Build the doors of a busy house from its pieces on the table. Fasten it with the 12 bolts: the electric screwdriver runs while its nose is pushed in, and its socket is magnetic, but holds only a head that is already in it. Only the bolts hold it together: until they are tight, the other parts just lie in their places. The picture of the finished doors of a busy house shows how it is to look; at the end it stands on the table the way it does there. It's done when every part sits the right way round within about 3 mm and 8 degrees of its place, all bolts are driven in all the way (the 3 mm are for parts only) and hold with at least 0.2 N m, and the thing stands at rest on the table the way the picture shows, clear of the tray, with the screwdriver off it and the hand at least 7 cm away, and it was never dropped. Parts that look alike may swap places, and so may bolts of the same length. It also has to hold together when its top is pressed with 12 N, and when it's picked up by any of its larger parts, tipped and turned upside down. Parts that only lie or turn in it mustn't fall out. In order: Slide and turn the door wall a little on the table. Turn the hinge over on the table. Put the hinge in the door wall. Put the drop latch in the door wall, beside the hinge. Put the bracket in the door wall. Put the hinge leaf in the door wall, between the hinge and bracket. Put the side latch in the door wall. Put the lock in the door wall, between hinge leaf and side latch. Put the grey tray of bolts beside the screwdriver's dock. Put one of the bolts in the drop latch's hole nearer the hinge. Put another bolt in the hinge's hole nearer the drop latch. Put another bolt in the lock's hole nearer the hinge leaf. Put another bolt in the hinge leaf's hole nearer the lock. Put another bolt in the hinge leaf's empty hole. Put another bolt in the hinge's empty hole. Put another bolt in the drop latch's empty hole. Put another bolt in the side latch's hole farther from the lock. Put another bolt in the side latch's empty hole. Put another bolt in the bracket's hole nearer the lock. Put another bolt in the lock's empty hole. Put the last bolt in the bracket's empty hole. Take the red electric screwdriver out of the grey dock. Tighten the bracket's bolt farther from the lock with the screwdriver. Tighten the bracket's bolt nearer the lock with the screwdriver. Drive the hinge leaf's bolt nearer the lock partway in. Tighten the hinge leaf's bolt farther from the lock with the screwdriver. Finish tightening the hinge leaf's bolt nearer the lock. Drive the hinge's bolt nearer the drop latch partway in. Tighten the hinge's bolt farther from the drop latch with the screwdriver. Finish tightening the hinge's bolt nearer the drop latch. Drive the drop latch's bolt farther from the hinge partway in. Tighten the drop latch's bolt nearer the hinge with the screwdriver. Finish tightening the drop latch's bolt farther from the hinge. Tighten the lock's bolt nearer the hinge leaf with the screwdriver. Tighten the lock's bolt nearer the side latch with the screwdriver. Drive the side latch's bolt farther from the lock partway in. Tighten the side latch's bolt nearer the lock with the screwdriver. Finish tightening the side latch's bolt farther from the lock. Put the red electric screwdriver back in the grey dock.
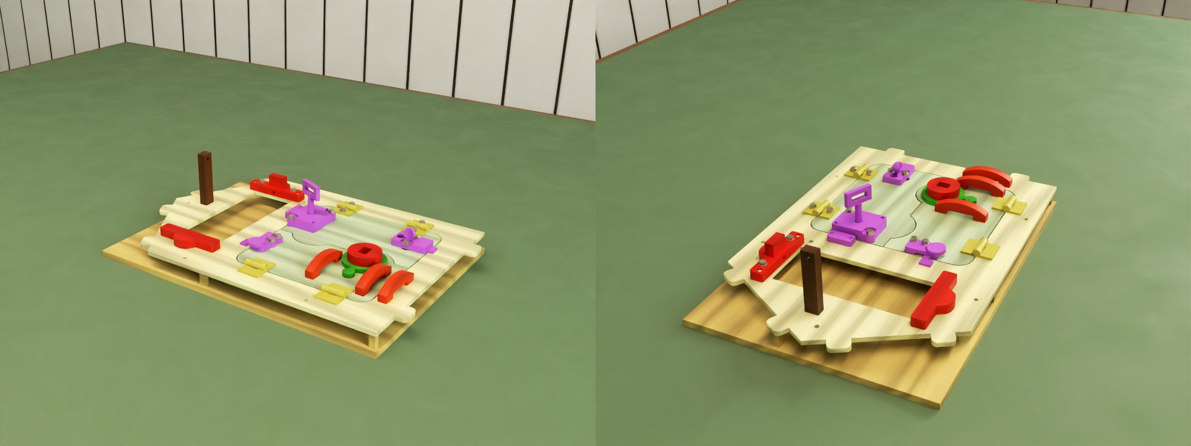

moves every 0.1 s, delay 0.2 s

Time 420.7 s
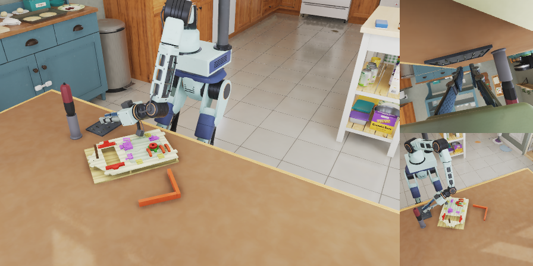C533 R403681560419539545452501412015e480574563

R497504501
R497504501500499500500
R497504501
R497504502
R497504502
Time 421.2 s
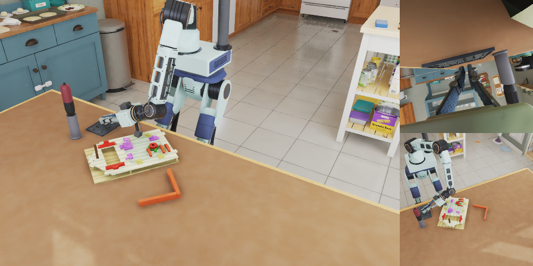C533 R401683561419539544453501412011e479576562

R497504501
R496504501
R496504501
R497504501
R498502500
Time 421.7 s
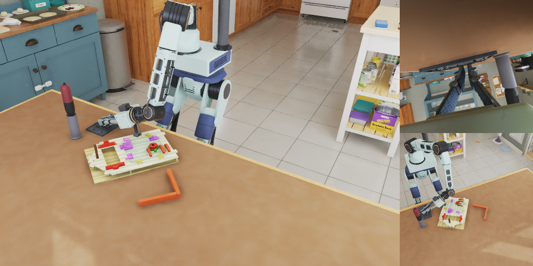C533 R400685562419539544453501412011e478578562

hold
hold
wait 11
R501501500
hold
R500501500
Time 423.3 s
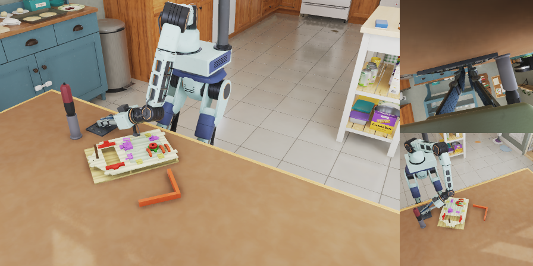C533 R399686562419539544453501412011e478579561

R499501500
hold
R499501501
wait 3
R499501500500500500496
hold
hold
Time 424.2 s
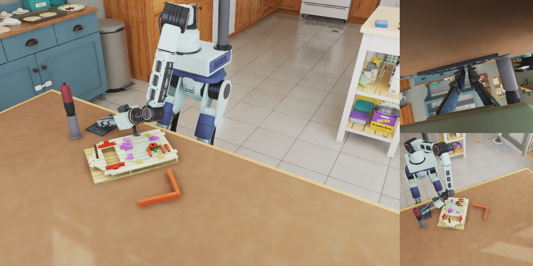C533 R399686562419538544453501412010e478579561

hold
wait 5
Re504502499
hold
hold
hold
